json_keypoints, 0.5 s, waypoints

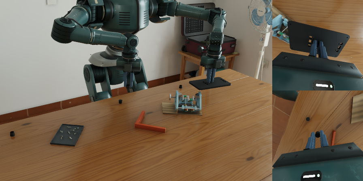R 313 -151 122, 0 0 -100, 65 76 0, 17. L 477 224 130, 0 0 -100, 19 98 0, 7. Base. Camera 1435 -905 688, -74 53 -40, 57 82 4
{"right": {"points": [312.8, -151.1, 242.4, 301.3, -165.5, 122.4, 325.0, -137.5, 122.4]}, "left": {"points": [477.2, 223.3, 249.9, 479.5, 237.2, 129.9, 474.3, 210.3, 129.8]}, "base": [0.0, 0.0, 0.000]}

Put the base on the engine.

{"right": {"points": [335.4, -234.2, 270.3, 329.5, -242.8, 150.3, 342.5, -227.5, 150.3]}, "left": {"points": [489.7, 106.4, 249.1, 494.1, 115.3, 129.1, 485.0, 97.4, 129.1]}, "base": [-0.1, 0.2, 0.000]}
